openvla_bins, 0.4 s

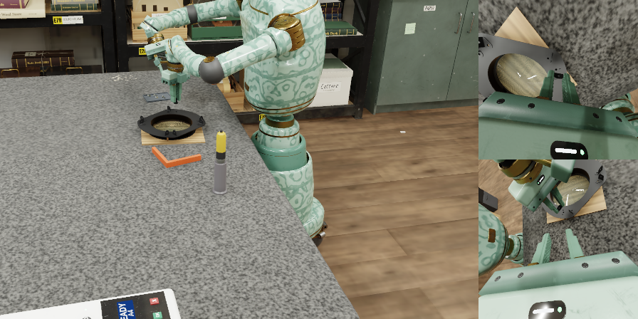R -297 -367 2373, 34 91 -24, -94 32 -13, 30. L -252 -244 2307, -5 88 48, 66 -33 68, 17. Base. Camera 975, 4 -88 -47

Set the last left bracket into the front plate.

128 128 128 128 128 128 69 128 139 134 128 127 128 1 128 128 128
